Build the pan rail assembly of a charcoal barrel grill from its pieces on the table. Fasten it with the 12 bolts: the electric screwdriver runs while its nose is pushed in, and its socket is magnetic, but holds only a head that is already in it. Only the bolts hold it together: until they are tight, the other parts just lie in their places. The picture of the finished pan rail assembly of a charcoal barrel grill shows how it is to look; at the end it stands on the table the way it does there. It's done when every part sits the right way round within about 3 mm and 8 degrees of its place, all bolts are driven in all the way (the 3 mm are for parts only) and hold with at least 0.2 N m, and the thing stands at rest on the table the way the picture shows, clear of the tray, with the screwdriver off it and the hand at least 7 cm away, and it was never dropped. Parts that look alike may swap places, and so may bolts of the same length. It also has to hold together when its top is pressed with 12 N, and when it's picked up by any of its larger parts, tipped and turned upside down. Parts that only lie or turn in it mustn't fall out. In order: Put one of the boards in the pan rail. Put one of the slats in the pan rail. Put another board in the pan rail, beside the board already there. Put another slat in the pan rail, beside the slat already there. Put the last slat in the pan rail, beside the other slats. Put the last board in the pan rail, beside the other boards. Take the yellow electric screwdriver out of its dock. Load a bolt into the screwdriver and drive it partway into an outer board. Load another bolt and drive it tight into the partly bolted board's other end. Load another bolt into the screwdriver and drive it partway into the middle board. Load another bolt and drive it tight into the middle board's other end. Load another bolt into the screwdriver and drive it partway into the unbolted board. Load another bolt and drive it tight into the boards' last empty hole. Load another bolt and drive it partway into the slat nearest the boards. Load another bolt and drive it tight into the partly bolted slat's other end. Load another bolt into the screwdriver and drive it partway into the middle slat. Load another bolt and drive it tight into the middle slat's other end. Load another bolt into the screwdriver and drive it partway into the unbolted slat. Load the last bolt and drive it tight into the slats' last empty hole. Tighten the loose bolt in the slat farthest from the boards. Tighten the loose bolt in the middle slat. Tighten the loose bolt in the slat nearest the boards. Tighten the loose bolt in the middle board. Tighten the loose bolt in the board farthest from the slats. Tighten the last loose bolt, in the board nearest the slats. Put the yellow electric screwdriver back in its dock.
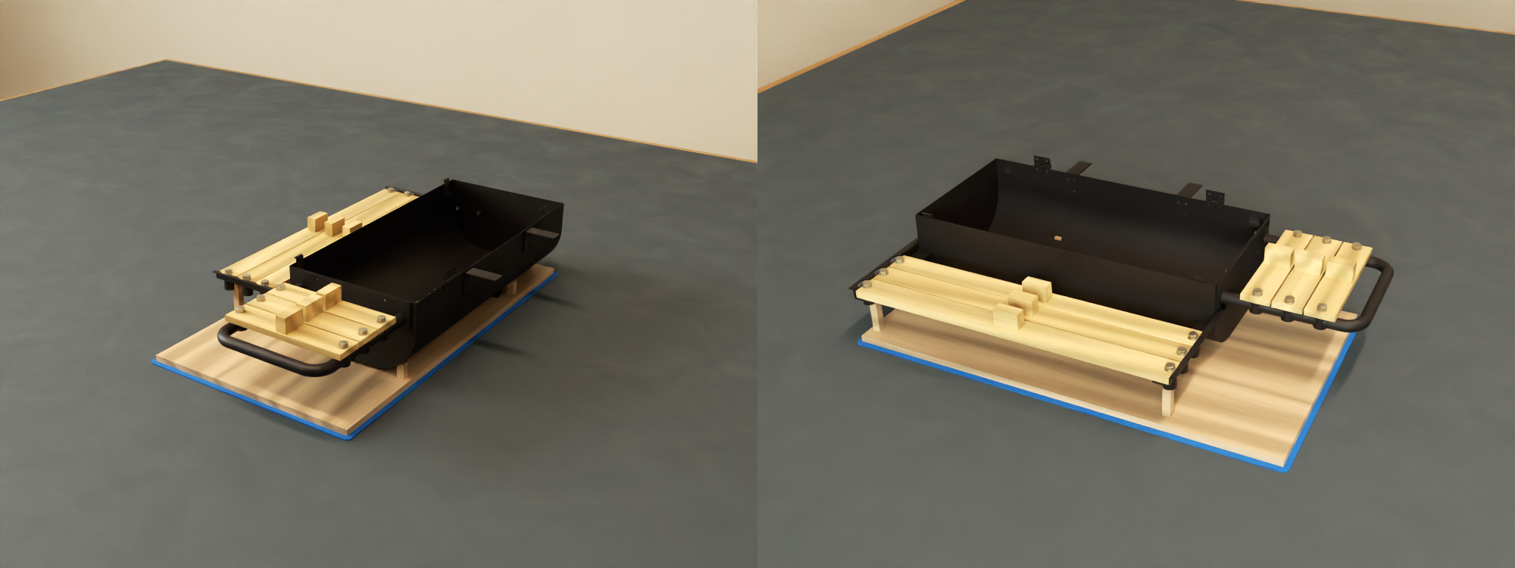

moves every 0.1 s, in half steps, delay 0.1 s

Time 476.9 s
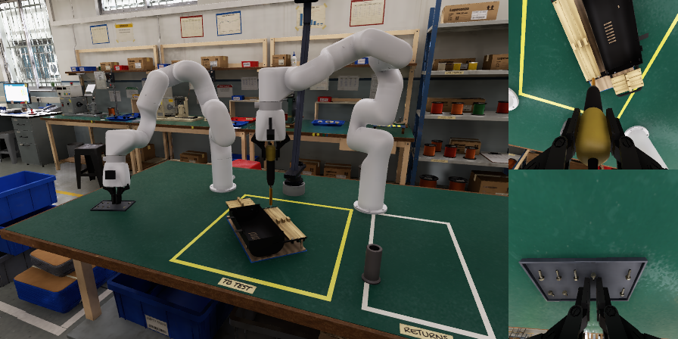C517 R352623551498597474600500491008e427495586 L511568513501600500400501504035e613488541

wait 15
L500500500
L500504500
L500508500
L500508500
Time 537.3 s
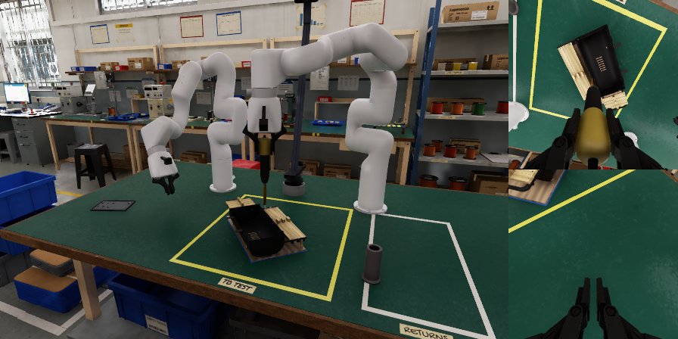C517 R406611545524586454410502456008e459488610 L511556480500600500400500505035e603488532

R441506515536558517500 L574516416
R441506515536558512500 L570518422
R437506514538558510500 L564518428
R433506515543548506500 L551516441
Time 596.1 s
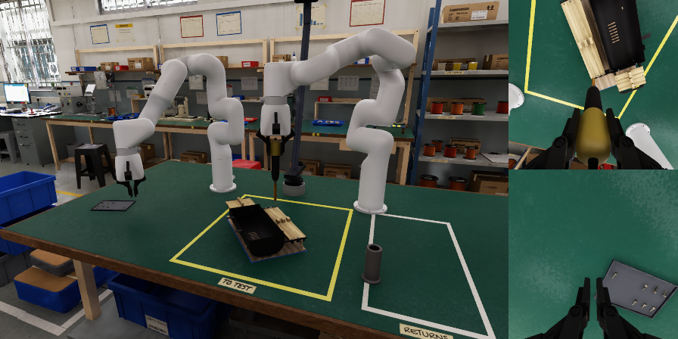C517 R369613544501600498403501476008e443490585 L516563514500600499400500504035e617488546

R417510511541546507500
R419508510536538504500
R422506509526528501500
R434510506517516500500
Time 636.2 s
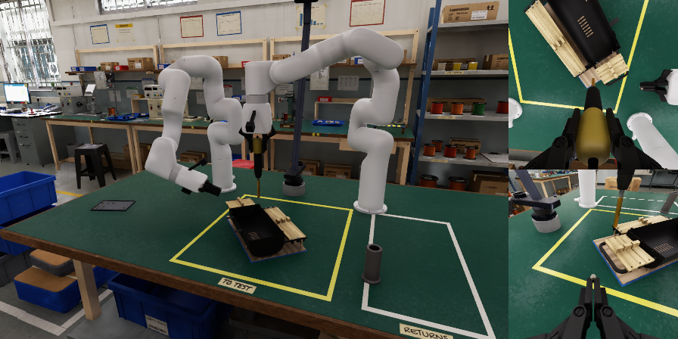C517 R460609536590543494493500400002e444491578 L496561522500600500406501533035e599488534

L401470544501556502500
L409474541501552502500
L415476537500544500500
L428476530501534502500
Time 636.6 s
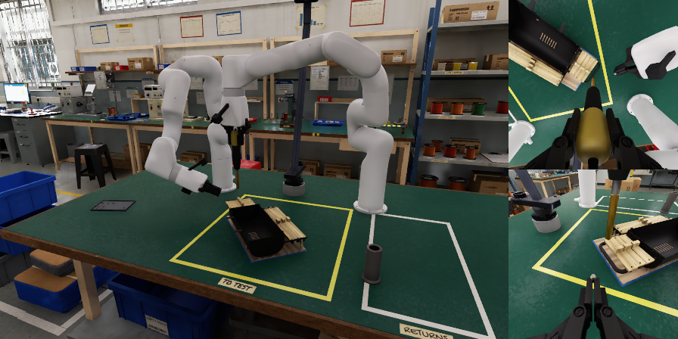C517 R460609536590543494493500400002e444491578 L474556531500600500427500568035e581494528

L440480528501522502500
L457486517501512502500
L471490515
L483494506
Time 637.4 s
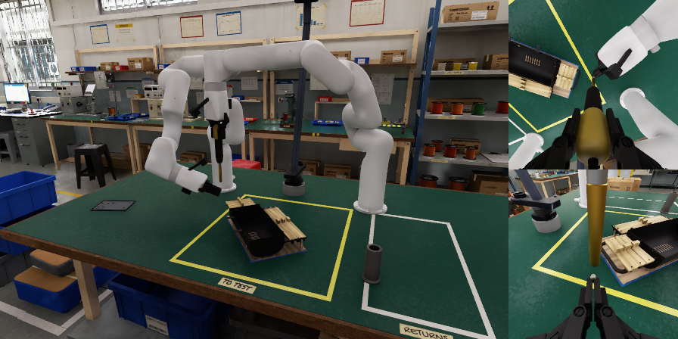C517 R460609536590542494493500400002e444491578 L464553536500600500435500576035e569501527

L500498500
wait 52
L500504500
L500510500
L501518502
L499520503
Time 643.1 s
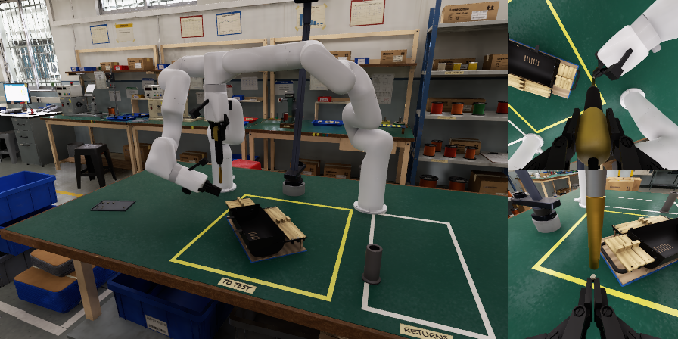C517 R460609536590542494493500400002e444491578 L464555536500600500435500576035e570501527

L501520502
L500514500
L500506500
hold
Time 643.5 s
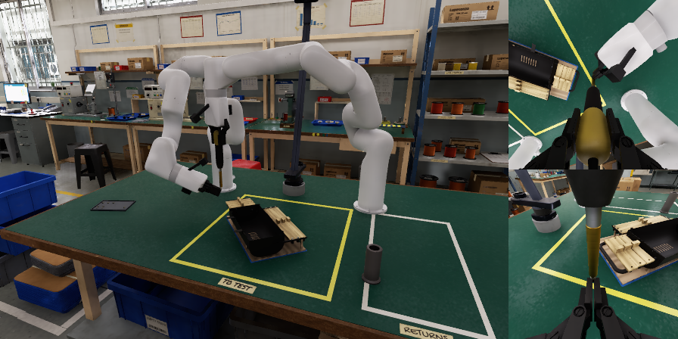C517 R460609536590542494493500400002e444491578 L464558536500600500435500576035e570501526

hold
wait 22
L500502500
L500504500
L501504497
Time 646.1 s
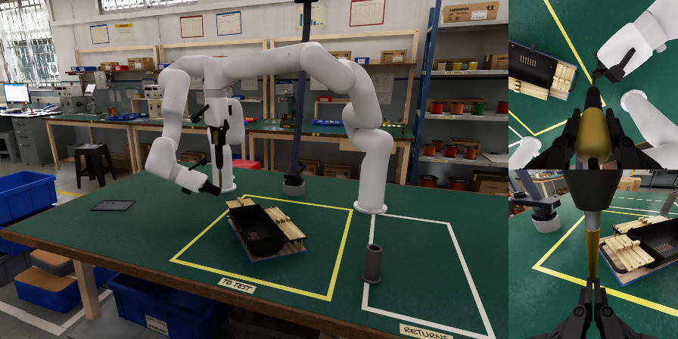C517 R459609536590542494493500400002e444491578 L464559536500600500435500576035e570501526

L501502497500498500500
L502502499500492500500
L500500500500488500500
L500500500499484498500
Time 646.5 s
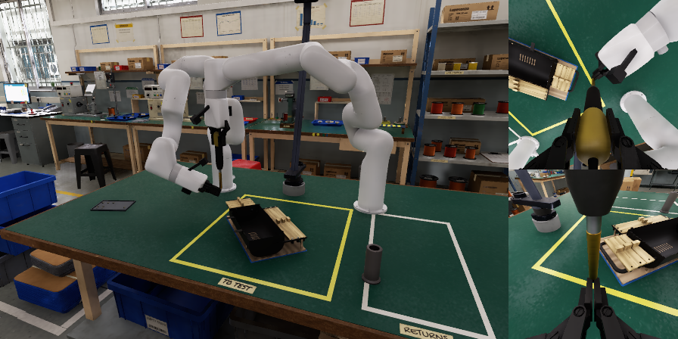C517 R460609536590542494493500400002e444491578 L464559536500600500431499572035e570500526

L500500500499484498500
L500498500500484500500
L501498502500484500500
L500498500500484500500
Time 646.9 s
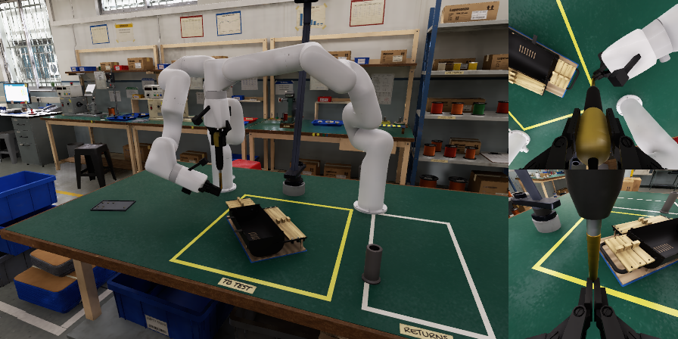C517 R460609536590542494493500400002e444491578 L464559536500600500423500564035e570500527

L501498502500490500500
L500498500500500500500
L500498500500508500500
hold
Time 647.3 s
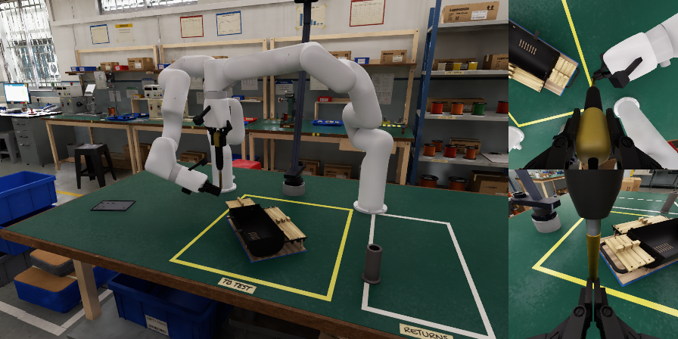C517 R460609536590542494493500400002e444491578 L464559536500600500423500563035e570500527

hold
hold
hold
Le497504486
hold
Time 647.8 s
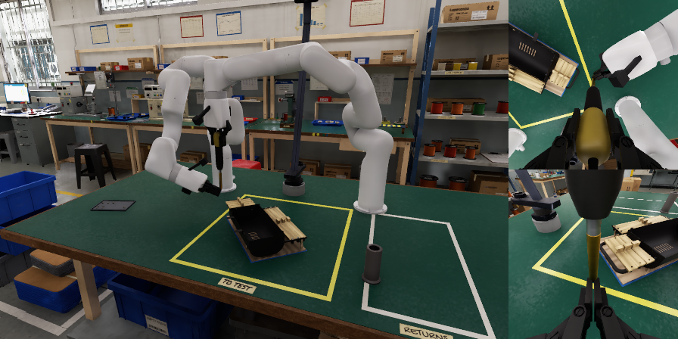C517 R459609536590542494493500400002e444491578 L464560536500600500423500564035e570501526

hold
hold
hold
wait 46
R500500500500500500514
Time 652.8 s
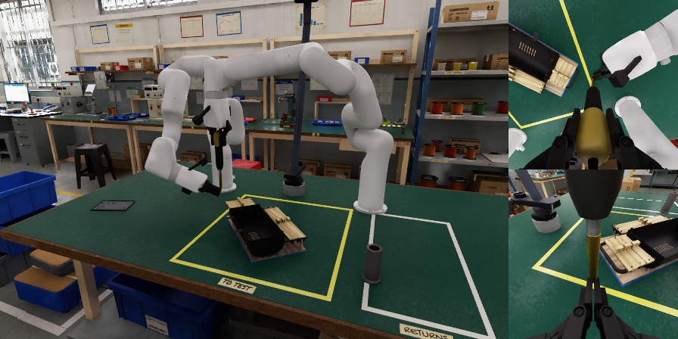C517 R460609536590542494493500400002e444491578 L464559536500600500423500564035e570501525

R500500500500500500506
hold
hold
hold
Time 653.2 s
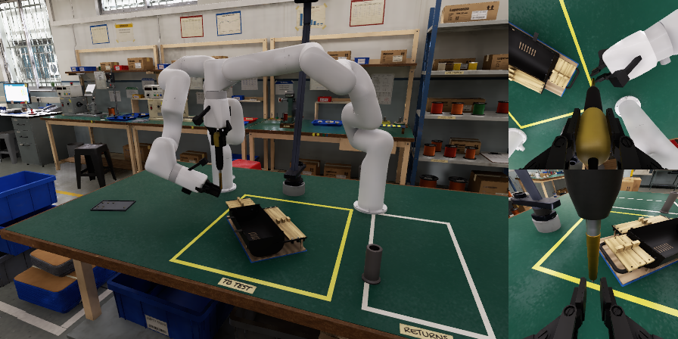C517 R460609536590542494493500400012e444491578 L464560536500600500423500564035e570501525

hold
R497500499 L500494500
R489498500 L500486500
R477496502 L503476497
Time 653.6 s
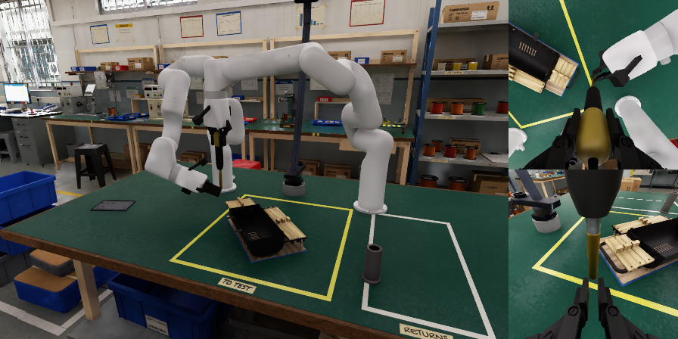C517 R459609536590542494493500400012e443491578 L464559536500600500423500564035e570501525

R456494503 L519474481
R436492506500500500497 L536478459500496500500
R412490508500502500500 L557488435500490500500
R400492512501504504500 L573496425499484498500
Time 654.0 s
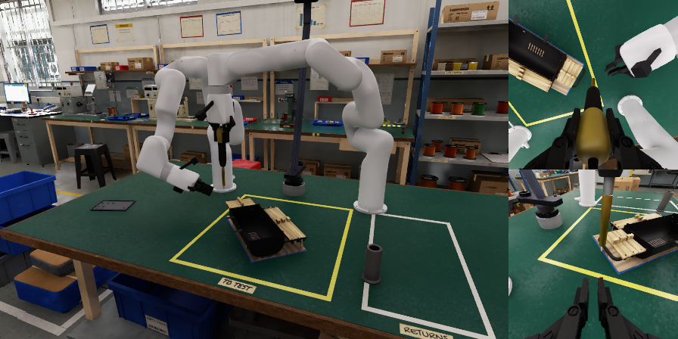C517 R444607538590543493492500400008e440493577 L472555527500600500421499561035e577496525

R395498514503514514500 L577498419500480500500
R397504514504526524500 L577496417500476500500
R403508514507538531500 L578496415499474498500
R413510512511544536500 L577496417499476498500
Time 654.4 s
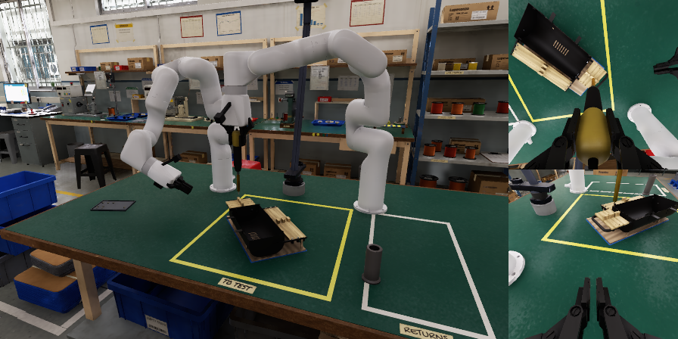C517 R425608540581555481477501403008e438492581 L486555512500600500413500549035e592490528

R416510513514548540500 L580496416500476500500
R417510513517548541500 L582496413500474500500
R418510514520548539500 L580496416499474498500
R417510517524548536500 L576498422499474498500
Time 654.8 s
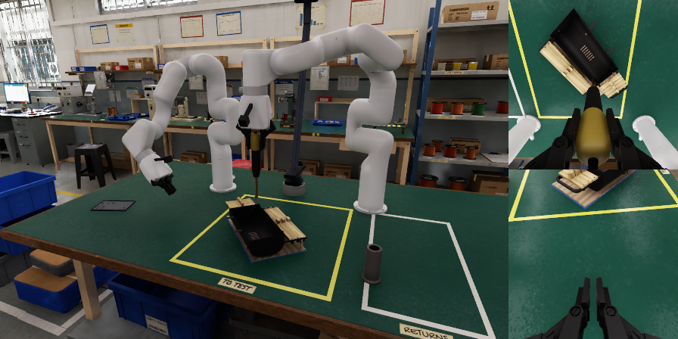C517 R406610544550579465442501418008e447488592 L505554493500600500405500530035e602488533

R417510517527548535500 L575504420500474500500
R417508517530546532500 L575510418500474500500
R417508517532546531500 L579514417499474498500
R415508518534548528500 L577514417499476498500
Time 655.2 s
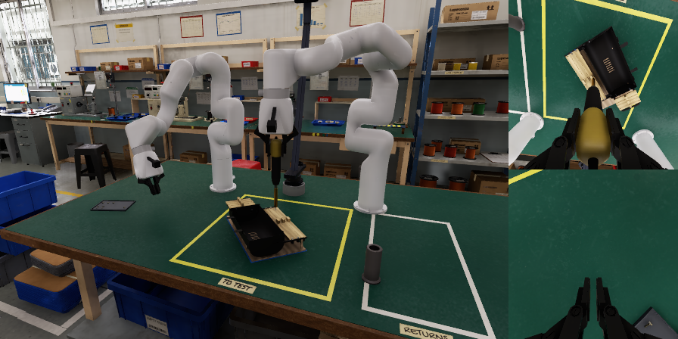C517 R389612548521594472419501442008e451488596 L520557476500600500401500512035e607487537

R421508518536548523500 L572514421500482500500
R416506520540548522500 L566516430500486500500
R418506519540546517500 L551514446
R418506519541546515500 L535512462
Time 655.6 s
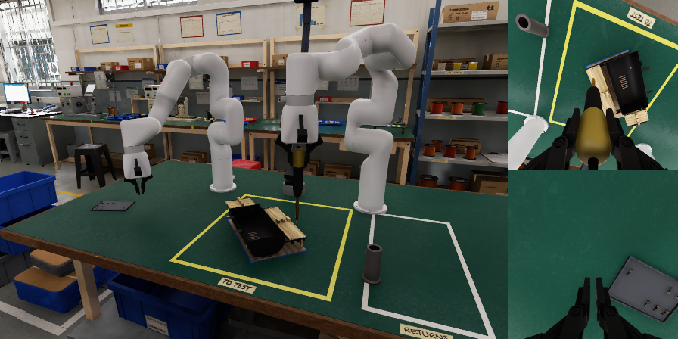C517 R374613552504600491405501469008e447489591 L531560464500600500400500504035e609487537

R417506517542546510500 L520514478500498500500
R415504518541544507500 L507516491
R413504518536538504500
R420506520526528501500
